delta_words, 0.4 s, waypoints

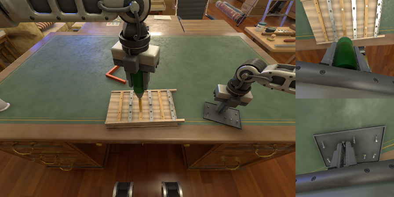R 316 442 306, 0 100 -1, 97 0 -25, 7. L -29 266 282, 0 100 0, 95 0 -30, 38. Base. Head 0 50. Camera 457, 0 77 64, 100 0 0

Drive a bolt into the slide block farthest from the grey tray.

R close 7 L left 1 near 1 tipaway 0 close 38 E500500
